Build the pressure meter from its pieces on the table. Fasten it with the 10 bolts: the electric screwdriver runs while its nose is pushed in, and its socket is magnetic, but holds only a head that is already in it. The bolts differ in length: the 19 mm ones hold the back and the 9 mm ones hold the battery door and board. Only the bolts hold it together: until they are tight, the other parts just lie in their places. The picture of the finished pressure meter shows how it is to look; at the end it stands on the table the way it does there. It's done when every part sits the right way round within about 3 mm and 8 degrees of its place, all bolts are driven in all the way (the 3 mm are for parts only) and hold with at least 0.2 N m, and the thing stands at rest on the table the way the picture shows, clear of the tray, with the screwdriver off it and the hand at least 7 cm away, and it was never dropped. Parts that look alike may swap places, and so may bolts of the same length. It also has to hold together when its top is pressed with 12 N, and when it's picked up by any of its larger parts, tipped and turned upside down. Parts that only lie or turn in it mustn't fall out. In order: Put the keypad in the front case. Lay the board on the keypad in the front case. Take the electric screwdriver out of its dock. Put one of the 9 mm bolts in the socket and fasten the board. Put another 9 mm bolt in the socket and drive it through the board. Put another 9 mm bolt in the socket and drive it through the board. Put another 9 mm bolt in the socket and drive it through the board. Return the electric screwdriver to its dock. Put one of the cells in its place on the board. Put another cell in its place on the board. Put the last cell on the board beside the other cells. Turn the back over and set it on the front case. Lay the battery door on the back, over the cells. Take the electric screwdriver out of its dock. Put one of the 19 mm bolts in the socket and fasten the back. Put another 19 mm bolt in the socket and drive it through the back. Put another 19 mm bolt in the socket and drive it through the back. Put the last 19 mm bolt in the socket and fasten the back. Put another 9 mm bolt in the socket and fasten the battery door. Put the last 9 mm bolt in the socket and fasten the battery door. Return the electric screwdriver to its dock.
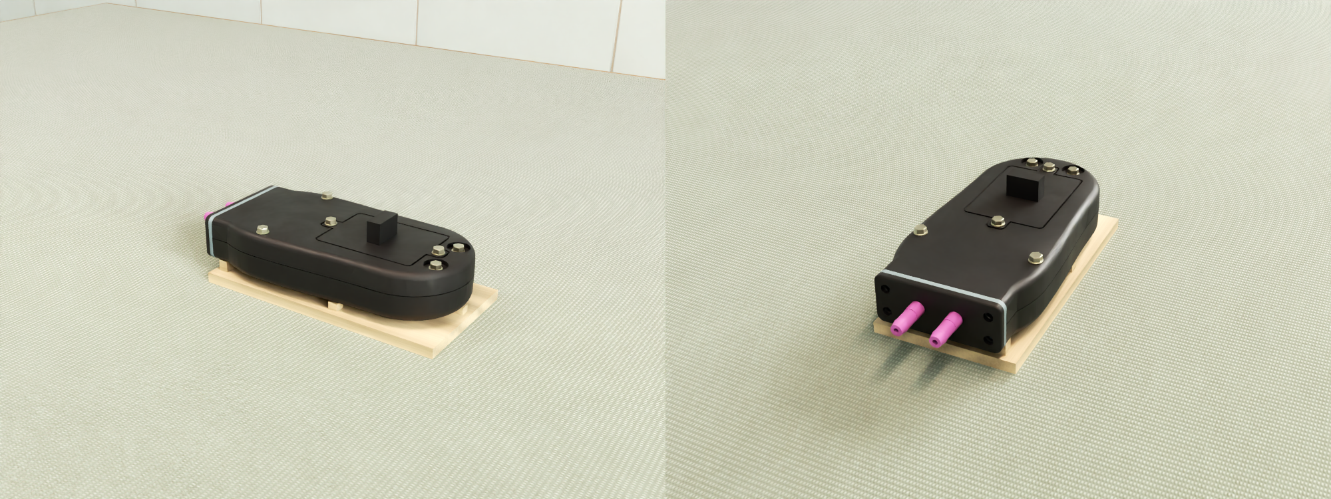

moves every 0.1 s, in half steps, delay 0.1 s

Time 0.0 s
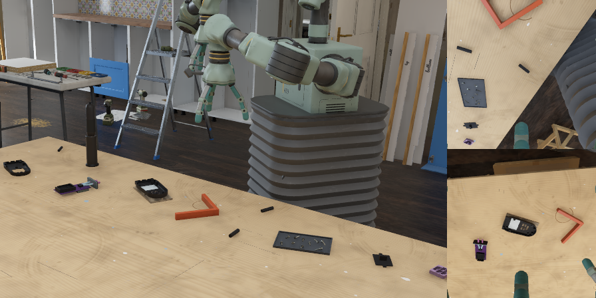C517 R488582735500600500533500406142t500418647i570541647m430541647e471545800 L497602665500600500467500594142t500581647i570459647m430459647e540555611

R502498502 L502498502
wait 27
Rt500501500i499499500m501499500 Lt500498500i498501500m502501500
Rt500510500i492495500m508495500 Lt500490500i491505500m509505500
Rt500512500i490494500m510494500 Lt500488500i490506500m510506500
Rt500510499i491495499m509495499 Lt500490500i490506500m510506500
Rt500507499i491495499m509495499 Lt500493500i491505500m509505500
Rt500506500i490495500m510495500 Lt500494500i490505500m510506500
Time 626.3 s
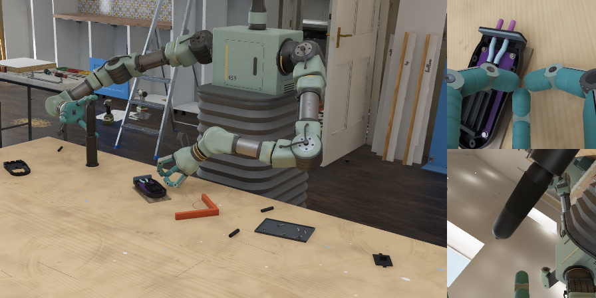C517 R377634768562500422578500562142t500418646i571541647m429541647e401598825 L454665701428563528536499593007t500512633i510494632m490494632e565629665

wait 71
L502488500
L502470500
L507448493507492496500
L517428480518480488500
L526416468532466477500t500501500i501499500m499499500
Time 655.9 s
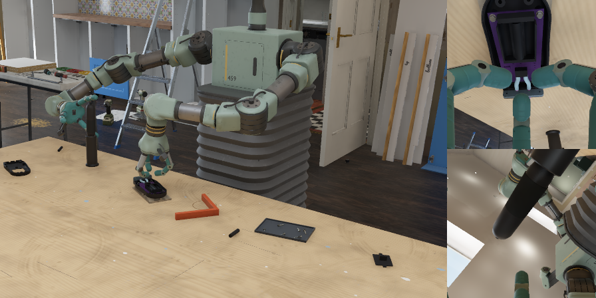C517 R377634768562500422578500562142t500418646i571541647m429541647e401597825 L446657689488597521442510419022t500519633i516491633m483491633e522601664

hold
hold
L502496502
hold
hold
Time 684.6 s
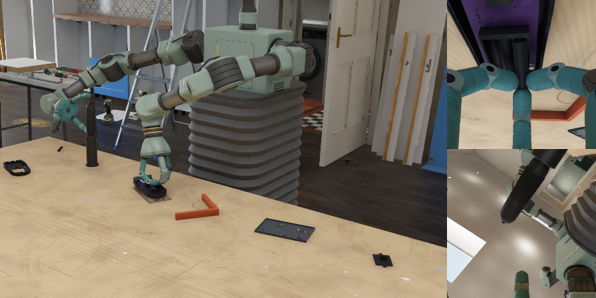C517 R369634776562500421579500562142t500418646i571541647m429541647e393597833 L453665681515595472558514581007t500514632i510494633m492496631e502575674

L500504502
L501502504505502503500
L500500502
hold
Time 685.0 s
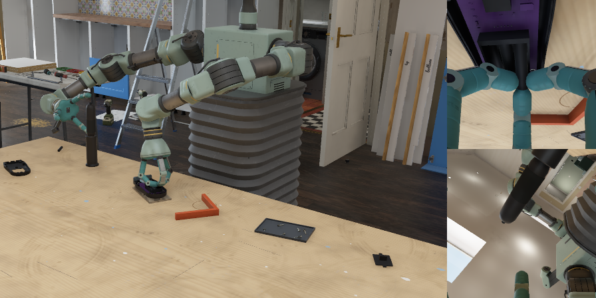C517 R369634776562500421579500562142t500418646i571541647m429541647e393597833 L453666682514596474558513580007t500514632i510494633m492496631e503576674

L502498502502500502500i499503499
L502498500502500502500
hold
L504498499503500504500
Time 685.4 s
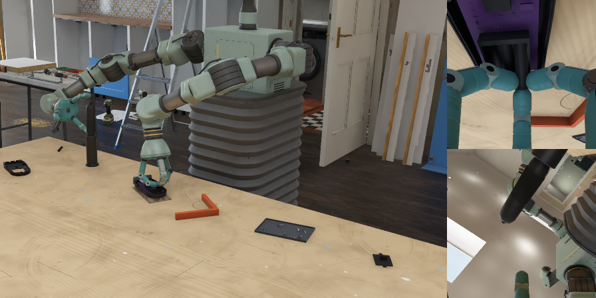C517 R369634776562500421579500562142t500418646i571541647m429541647e393597833 L453666682513596476558512580007t500514632i511494633m492496631e504576673

hold
L504498501505498503500
hold
L502500502504500501500
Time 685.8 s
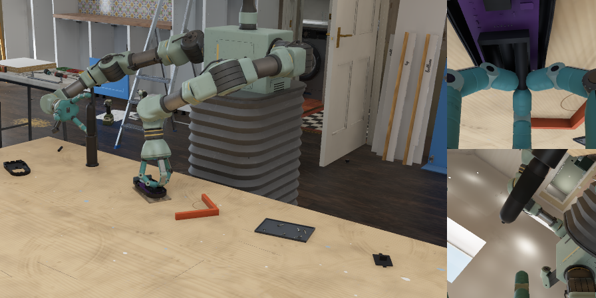C517 R369634776562500421579500562142t500418646i571541647m429541647e393597833 L453666682512597477558512581007t500514632i511494633m492496631e505576672

hold
L502500500502500502500
L502498500502500502500
hold
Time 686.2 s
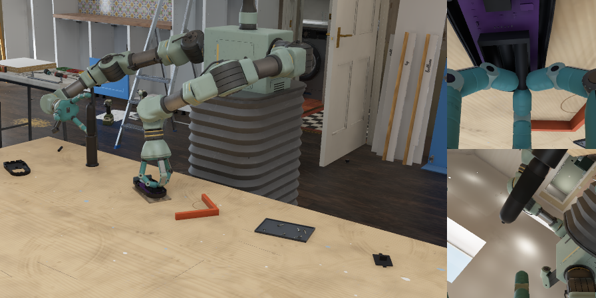C517 R369634776562500421579500562142t500418646i571541647m429541647e393597833 L453666682512597479558511581007t500514632i511494633m492496631e505577672

hold
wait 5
Lt500499499i499501499
Lt500501500i501500500m499500500
Lt500502500i502499500m498499500
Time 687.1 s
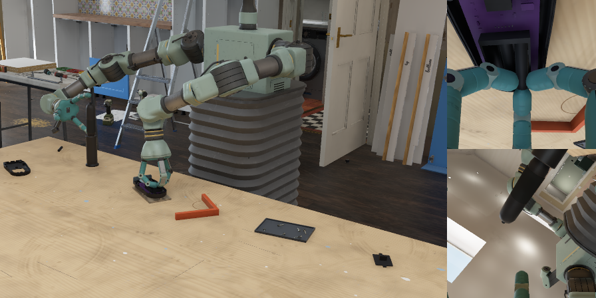C517 R369634776562500421579500562142t500418646i571541647m429541647e393597833 L453666682511597479558511581007t500514632i511494633m492496631e505577672

Lt500503500i503498500m497498500
Li503498500m497498500
Lt500501500m497498501
Lm497498502
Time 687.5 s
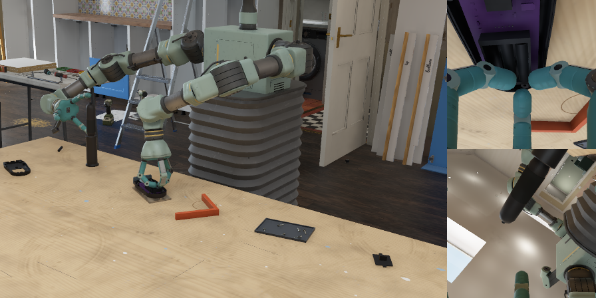C517 R369634776562500421579500562142t500418646i571541647m429541647e393597833 L453666682511597479558511581015t500517633i514492633m487494631e505577672

L504498501
Lt500502500i502498500m496497501
hold
hold
hold
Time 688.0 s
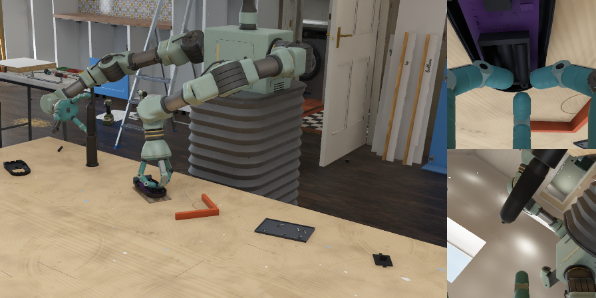C517 R369634776562500421579500562142t500418646i571541647m429541647e393597833 L453666682511597479558511581020t500518633i516491633m484491632e506577672

L502490502
L502480502
L500464502e502486498
L500452502
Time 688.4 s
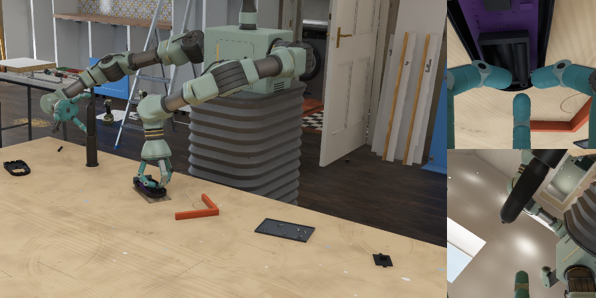C517 R369634776562500421579500562142t500418646i571541647m429541647e393597833 L453665682511597479558511581021t500519633i516490633m483491633e506575671

L500448502
L502450502
L504464501
L504478499
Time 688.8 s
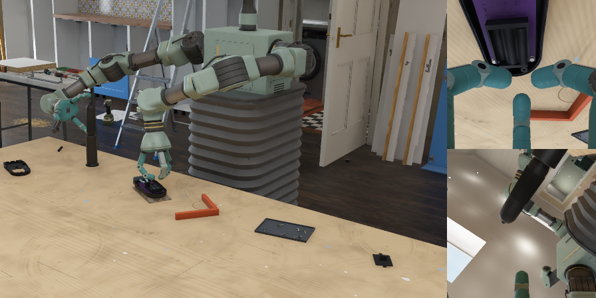C517 R369633776562500421579500562142t500418646i571541647m429541647e393597834 L453658682511597479558511581021t500519633i516490633m483491633e507571671

hold
L502494500
hold
hold
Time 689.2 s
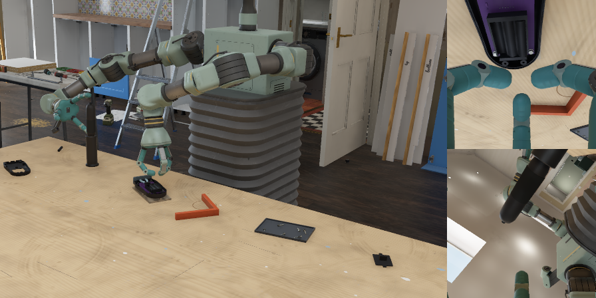C517 R369634776562500421579500562142t500418646i571541647m429541647e393597834 L453656682511597479558511581021t500519633i516490633m483491633e507570671

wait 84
L504494501
L502482500
L502466500
L502444500
L504424499
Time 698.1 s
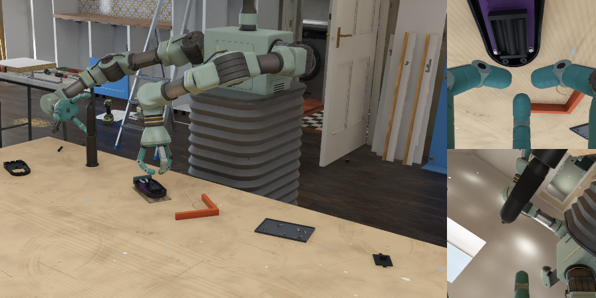C517 R369634776562500421579500562142t500418646i571541647m429541647e393597834 L453654682511597479558511581021t500519633i516490633m483491633e507567670

L504404501
L504392501
L504384499
L502384500
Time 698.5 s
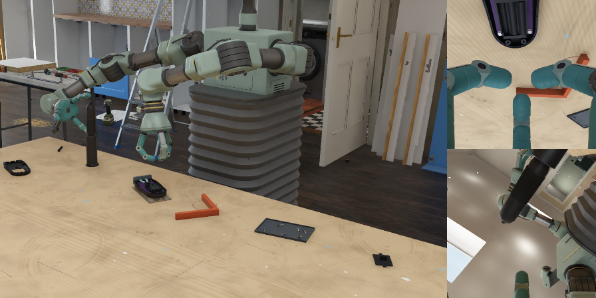C517 R369634776562500421579500562142t500418646i571541647m429541647e393597834 L453640682511597479558511581021t500519633i516490633m483491633e509557670

L502392500
L500406502
L502426502
L502442502
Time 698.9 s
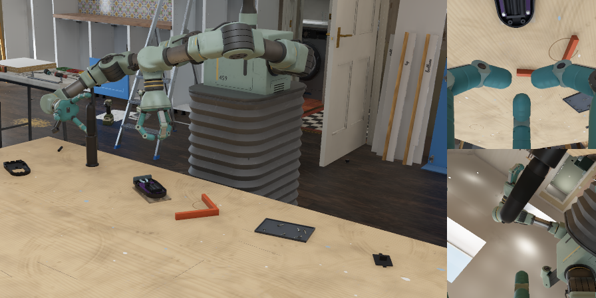C517 R369634776562500421579500562142t500418646i571541647m429541647e393597834 L453624682511597479558511581021t500519633i516490633m483491633e511546672

L504464501
hold
hold
hold
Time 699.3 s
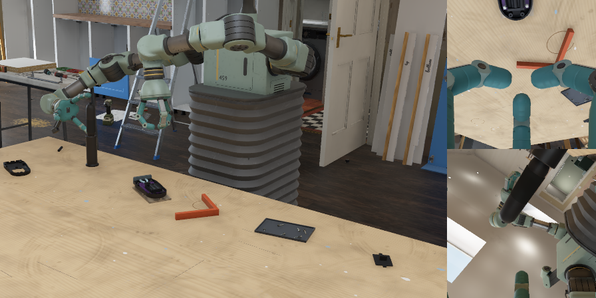C517 R369634776562500421579500562142t500418646i571541647m429541647e393597834 L453619682511597479558511581021t500519633i516490633m483491633e511543673

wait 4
B500497500
B500490500
B500479500
B501469500
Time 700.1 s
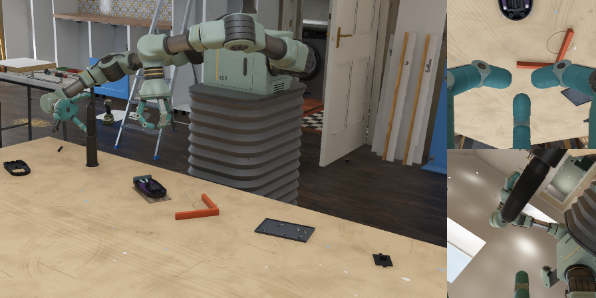C517 R367633778562500421579500562142t500418646i571541647m429541647e390597836 L451619683511597479558511581021t500519633i516490633m483491633e508543675

B501459501
B501452501
B501446501
B502442500
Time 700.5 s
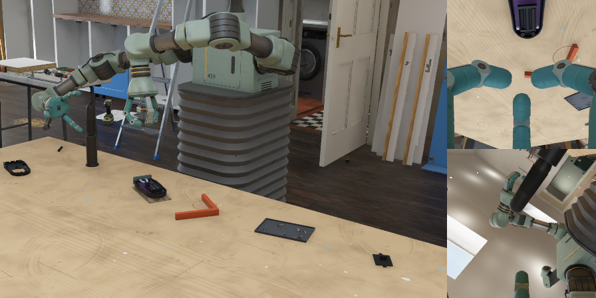C517 R351634788562500422578500562142t500418646i571541647m429541647e375597846 L435619694511597479558511581021t500519633i516490633m483491633e493543686

L506496499 B502439500
B501438500
B501440501
B501443501
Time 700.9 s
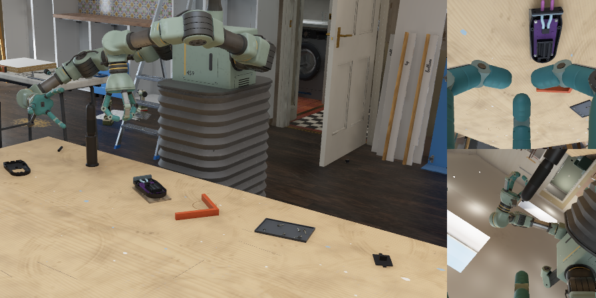C517 R334634801562500422578500562142t500418646i571541647m429541647e355597860 L417619706511597479558511581021t500519633i516490633m483491633e474543699

B501448501
B501454500
B501462500
B501471500
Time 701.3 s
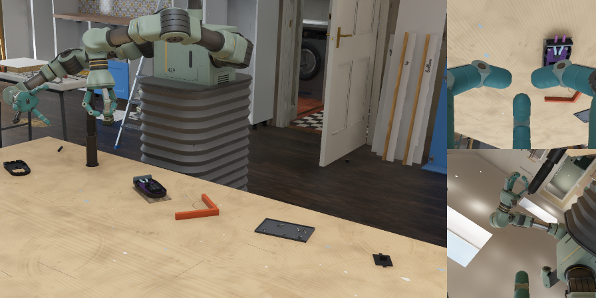C517 R317634812562499422578500562142t500418646i571541647m429541647e340597871 L401618718511597479558511581021t500519633i516490633m483491633e459543710

B500482500
B500492500
hold
hold
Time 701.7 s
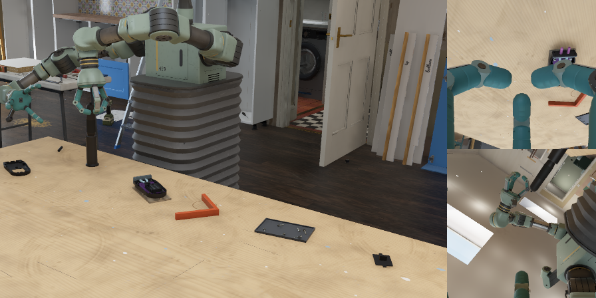C517 R312634816562499422578500562142t500418646i571541647m429541647e336597874 L396619722512597479558511581021t500519633i516490633m483491633e456543713

hold
hold
hold
hold
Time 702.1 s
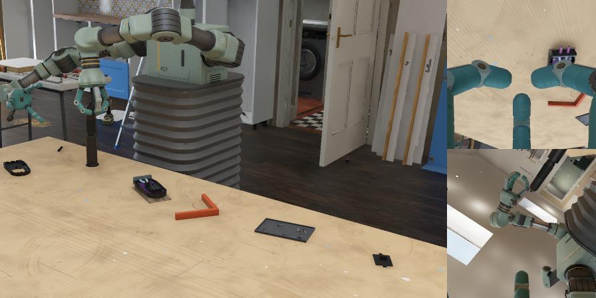C517 R312634816562499422578500562142t500418646i571541647m429541647e336597874 L396619722511597479558511581021t500519633i516490633m483491633e455543713

hold
hold
hold
hold
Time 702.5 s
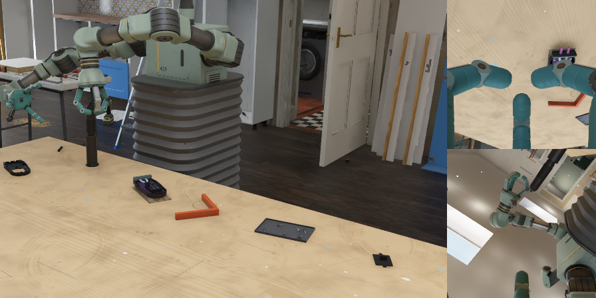C517 R312634816562500422578500562142t500418646i571541647m429541647e336597874 L396618722511597479558511581021t500519633i516490633m483491633e455543713

hold
hold
hold
hold
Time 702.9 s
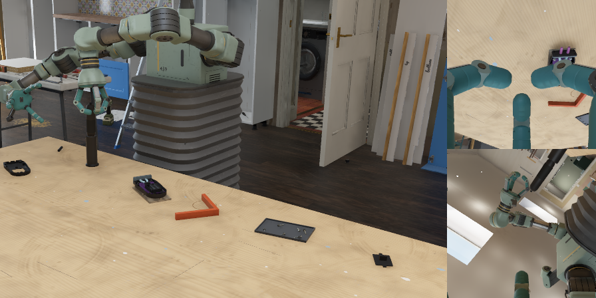C517 R312634816562500422578500562142t500418646i571541647m429541647e336597874 L396618722511597479558511581021t500519633i516490633m483491633e455543713

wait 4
R508496498499500506500t500503501i497499501m502498501
R512500498499498516500t500511503i487493504m512492504
R519504494500498533500t500518505i477487506m523487506
R527510493501496549500t500526504i466480504m535480504
R535514489501492565500i475485501m526485501
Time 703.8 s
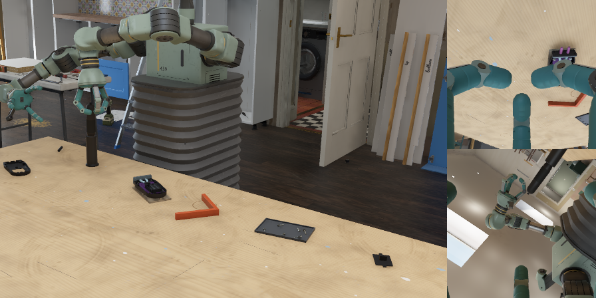C517 R314634815563505422577507563113t500433650i554531652m445532652e336594877 L396619722511597479558511581021t500519633i516490633m483491633e455543713

R538518488501488577500t500518499i476486497m524486497
R540522486502484585500t500508497i491495496m509495496
R542524484503480587500t500519493i483490489m517490489
R542526484503474587500t500519492i487493490m513493490
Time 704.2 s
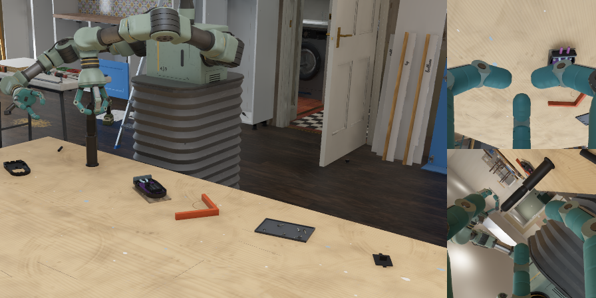C517 R319639814561530426565535568057t500454650i528516649m472516649e338584887 L396618722511597479558511581021t500519633i516490633m483491633e455543713

R541524482504468585500t500496498i515509499m485509499
R542524484506464584500t500492501i516509503m484509503
R544524483508460582500t500499497i505503490m494503490
R544524483510454580500t500504493i501501495m501499491
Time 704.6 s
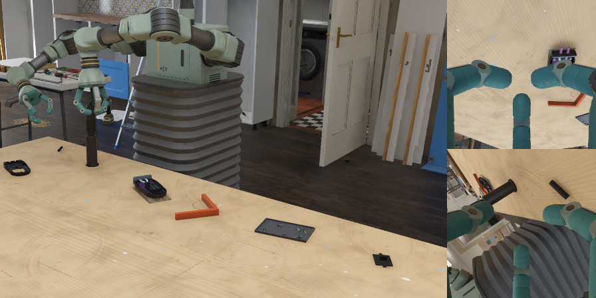C517 R325644811552557437532555577062t500459646i533519645m467519645e341578893 L396618722511597479558511581021t500519633i516490633m483491633e455543713

R544524483511450575500t500506491i500500494m500500494
R546524483514446573500t500504492i495497494m501499495
R545526481516444570500t500508494i492495494m503498496
R545528481519440566500t500507496i491495496m510495497
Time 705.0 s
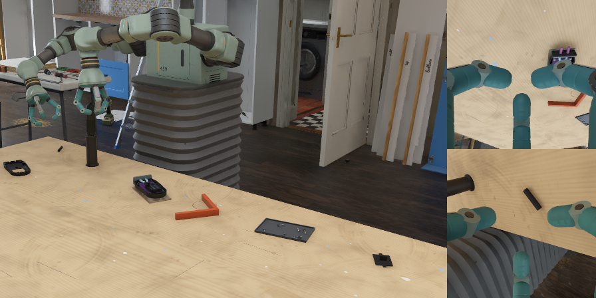C517 R332650809537582456482553583046t500469634i526515634m472516633e341576893 L396618722511597479558511581021t500519633i516490633m483491633e455543713

R545528481523438563500t500506498m509495499
R545526481526434558500t500504500i495497500m505497500
R543526481529434555500t500504500i496497500m505497500
R541526480530434551500t500504500i497498500
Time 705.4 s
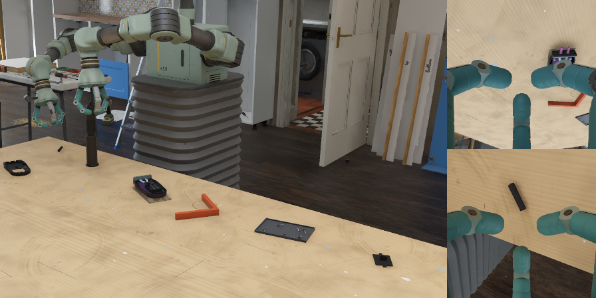C517 R338655807521595477441531575030t500475633i519511633m480511633e338580887 L396618722511597479558511581021t500519633i516490633m483491633e455543713

R537524482531438545500t500503499i499499499m502499499e469532414
R531520484527446535500t500507497i493496496m506496496
R526516489524458528500t500511494i488493491m512493491
R519510492516470519500t500511494i487493491m512493491
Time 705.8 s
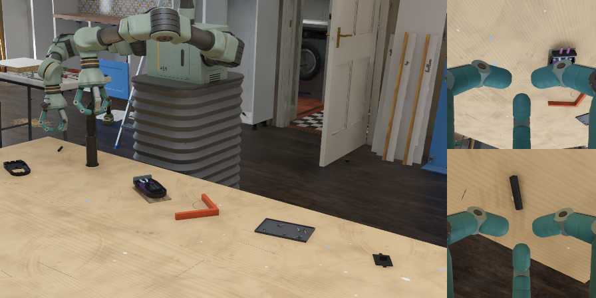C517 R342658805506600494419508558019t500481631i515508630m485508630e334584876 L396618722511597479558511581021t500519633i516490633m483491633e455543713

R513506495t500496503i505503504m495503504
hold
hold
hold
